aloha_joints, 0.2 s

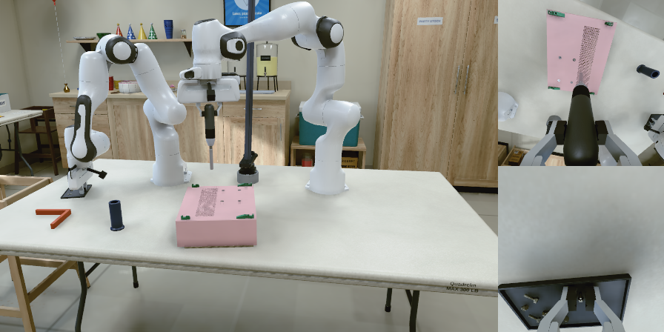R joints -39 21 -10 155 42 6 -192, 256 -679 16, 0 0 -100, 98 21 0, 10. L joints 34 3 9 105 -1 72 64, 481 -38 400, 1 0 -100, 34 -94 0, 32. Camera 1748 316 617, -94 -17 -29, -17 99 -1
[0.600, 0.056, 0.163, 1.825, -0.013, 1.257, 1.117, 0.41, -0.677, 0.373, -0.180, 2.697, 0.729, 0.099, -3.354, 0.12]

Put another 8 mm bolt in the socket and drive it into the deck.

[0.602, 0.057, 0.165, 1.810, -0.011, 1.273, 1.119, 0.00, -0.685, 0.377, -0.172, 2.696, 0.733, 0.096, -3.360, 0.12]
